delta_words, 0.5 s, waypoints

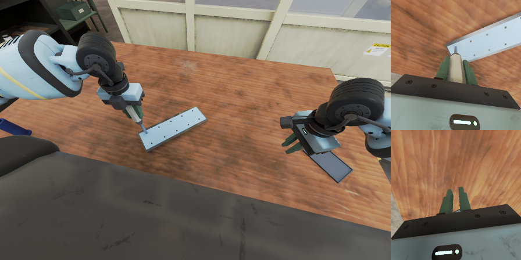R 307 395 178, 0 100 0, -15 0 99, 15. L -216 368 293, 0 100 0, 100 0 -5, 30. Base. Camera 1267, 0 85 53, 100 0 0

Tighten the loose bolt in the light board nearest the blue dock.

R right 0 L down 4 tipaway 0 close 15 B500500500
